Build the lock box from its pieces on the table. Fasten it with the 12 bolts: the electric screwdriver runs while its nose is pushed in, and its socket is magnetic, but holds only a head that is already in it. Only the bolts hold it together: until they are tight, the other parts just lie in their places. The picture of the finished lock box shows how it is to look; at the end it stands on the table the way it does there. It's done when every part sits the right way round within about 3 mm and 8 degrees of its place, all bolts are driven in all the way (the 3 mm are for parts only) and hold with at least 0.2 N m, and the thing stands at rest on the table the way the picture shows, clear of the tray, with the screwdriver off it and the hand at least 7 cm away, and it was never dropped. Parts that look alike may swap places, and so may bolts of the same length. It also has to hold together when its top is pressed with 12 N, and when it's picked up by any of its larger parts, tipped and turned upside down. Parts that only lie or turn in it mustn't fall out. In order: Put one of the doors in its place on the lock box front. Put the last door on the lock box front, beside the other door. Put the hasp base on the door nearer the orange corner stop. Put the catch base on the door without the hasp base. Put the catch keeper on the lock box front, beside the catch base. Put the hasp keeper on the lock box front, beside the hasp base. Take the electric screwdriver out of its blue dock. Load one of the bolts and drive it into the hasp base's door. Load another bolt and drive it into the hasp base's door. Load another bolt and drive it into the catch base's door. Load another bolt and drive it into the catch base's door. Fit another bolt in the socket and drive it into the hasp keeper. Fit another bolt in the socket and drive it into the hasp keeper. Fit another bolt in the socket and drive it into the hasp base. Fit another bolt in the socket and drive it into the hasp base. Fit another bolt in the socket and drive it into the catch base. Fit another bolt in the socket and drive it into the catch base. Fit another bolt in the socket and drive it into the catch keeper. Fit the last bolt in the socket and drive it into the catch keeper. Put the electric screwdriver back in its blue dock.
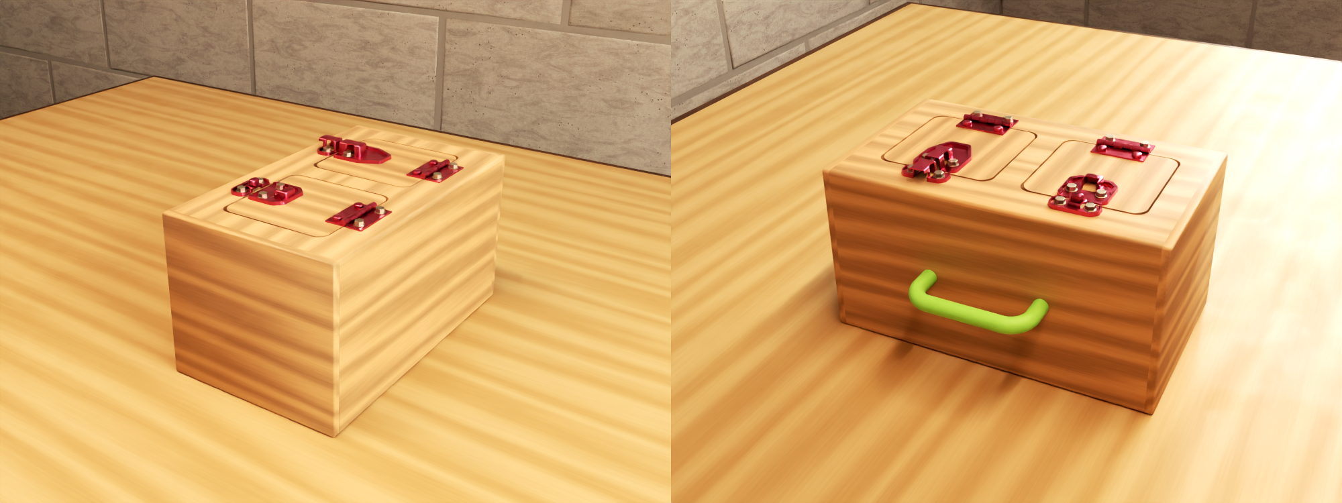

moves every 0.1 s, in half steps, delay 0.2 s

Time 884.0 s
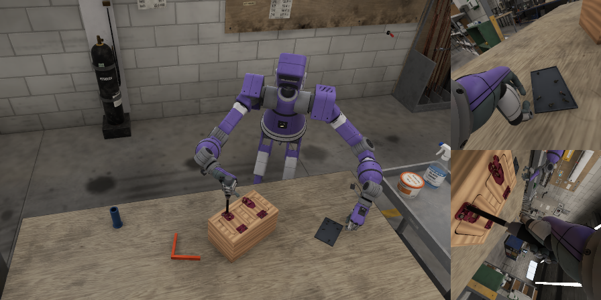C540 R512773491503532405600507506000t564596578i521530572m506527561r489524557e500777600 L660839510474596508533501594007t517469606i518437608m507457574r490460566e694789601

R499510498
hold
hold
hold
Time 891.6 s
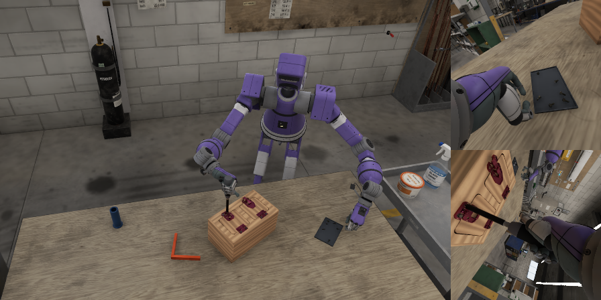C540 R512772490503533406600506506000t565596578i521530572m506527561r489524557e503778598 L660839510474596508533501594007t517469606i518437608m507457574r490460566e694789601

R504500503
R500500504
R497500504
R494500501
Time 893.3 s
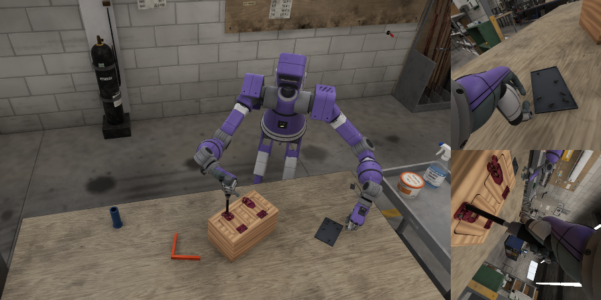C540 R512772490503533406600507506000t565596578i521530572m506527561r489524557e504778598 L660839510474596508533501594007t517469606i518437608m507457574r490460566e694789601

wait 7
R500502500
R500506500
R500508500
R500508500498500501500
R499510498
hold
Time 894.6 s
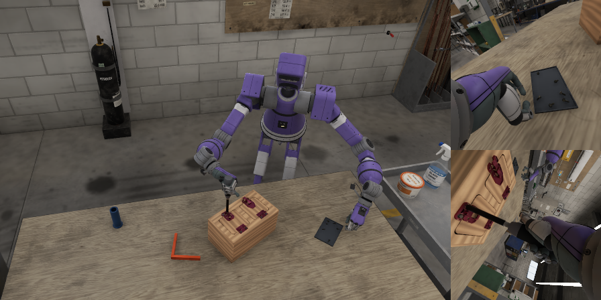C540 R512772490503532405600507506000t565596578i521530572m506527561r489524557e504779598 L660839510474596508533501594007t517469606i518437608m507457574r490460566e694789601

hold
R502510499
hold
R499510498496500500500
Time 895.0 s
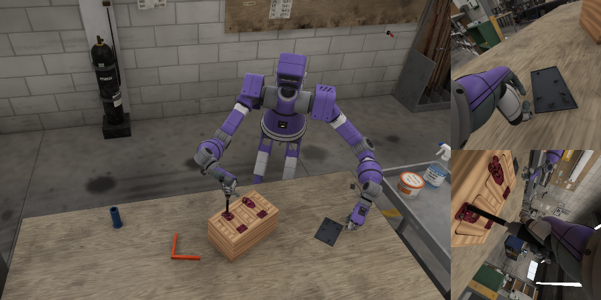C540 R512773490503532405600507506000t565596578i521530572m506527561r489524557e504779598 L660839510474596508533501594007t517469606i518437608m507457574r490460566e694789601

hold
hold
hold
R502510499
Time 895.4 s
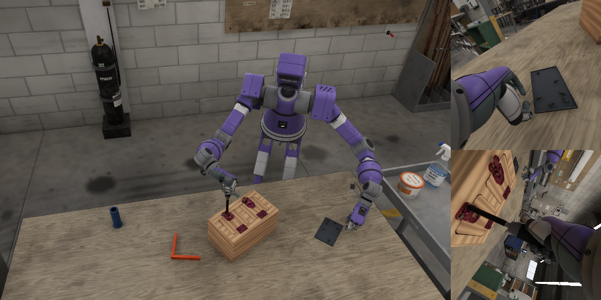C540 R512773490503532405600506505000t565596578i521530572m506527561r488524558e504779598 L660839510474596508533501594007t517469606i518437608m507457574r490460566e694789601

hold
hold
hold
R499510498
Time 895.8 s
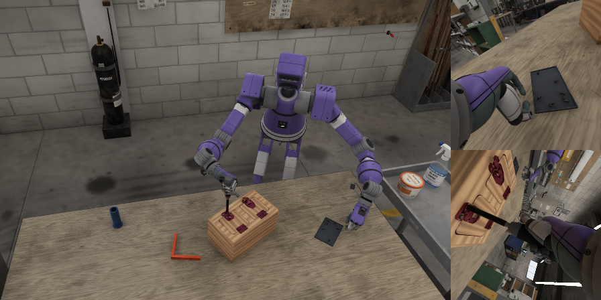C540 R512773491503532405600507506000t565596578i521530572m505527561r488524557e504779598 L660839510474596508533501594007t517469606i518437608m507457574r490460566e694789601

hold
hold
hold
R501510497
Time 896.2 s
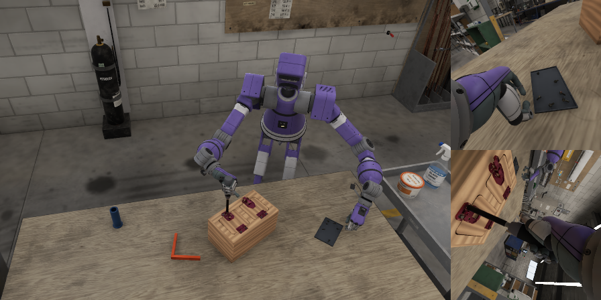C540 R512773490503532405600507506000t565596578i521530572m505527561r488524557e504779598 L660839510474596508533501594007t517469606i518437608m507457574r490460566e694789601

hold
hold
R499510498
hold
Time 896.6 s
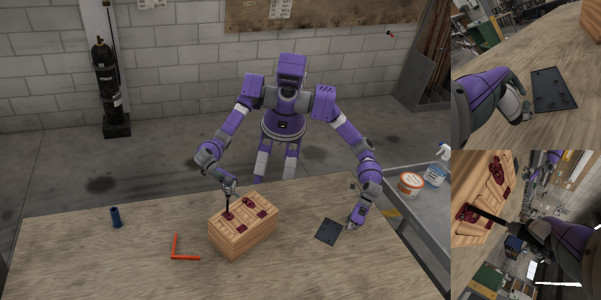C540 R512773490503532405600506506000t565596578i521530572m505527561r488524558e504779598 L660839510474596508533501594007t517469606i518437608m507457574r490460566e694789601

hold
R499510498
hold
hold
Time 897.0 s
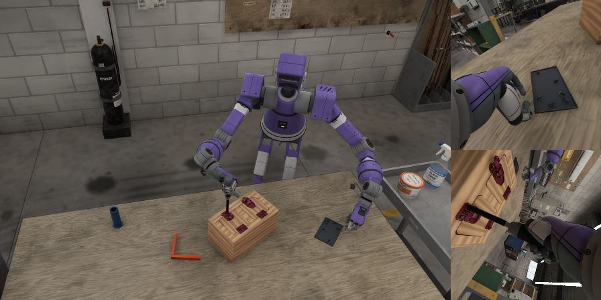C540 R512773490503532405600506506000t565596578i521530572m505527561r488524558e504779598 L660839510474596508533501594007t517469606i518437608m507457574r490460566e694789601

R501510497
hold
R499510498
R499510498
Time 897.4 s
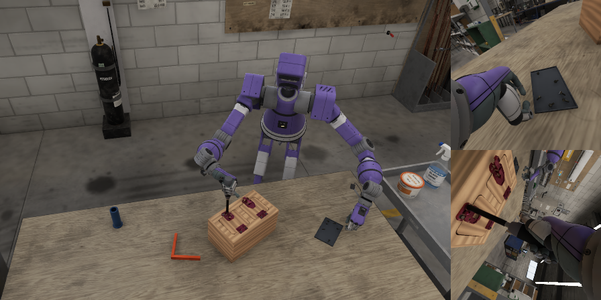C540 R512773490503532405600506506000t565596578i521530572m505527561r488524558e504779598 L660839510474596508533501594007t517469606i518437608m507457574r490460566e694789601

hold
hold
hold
hold
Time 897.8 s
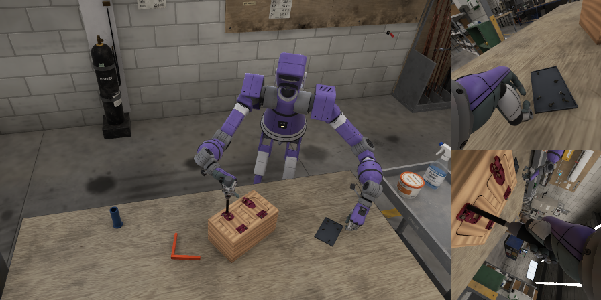C540 R512774490503532405600506506000t565596578i521530572m505527561r488524558e504780598 L660839510474596508533501594007t517469606i518437608m507457574r490460566e694789601

hold
R499510498
hold
R501510497
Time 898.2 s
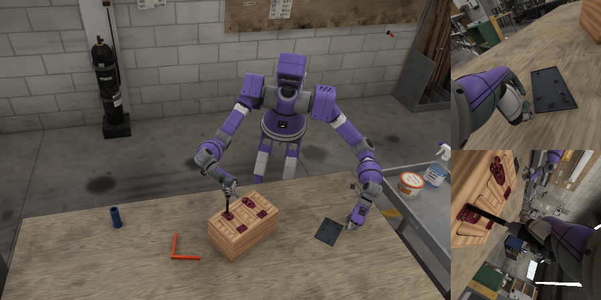C540 R512774490503532405600506506000t565596578i521530572m505527561r488524558e504780598 L660839510474596508533501594007t517469606i518437608m507457574r490460566e694789601

R501510497
hold
R499512498
hold
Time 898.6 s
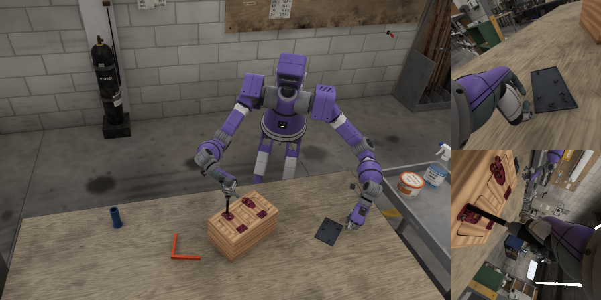C540 R512774490503532405600507506000t565596578i521530572m505528562r488524558e505780598 L660839510474596508533501594007t517469606i518437608m507457574r490460566e694789601

hold
hold
hold
hold
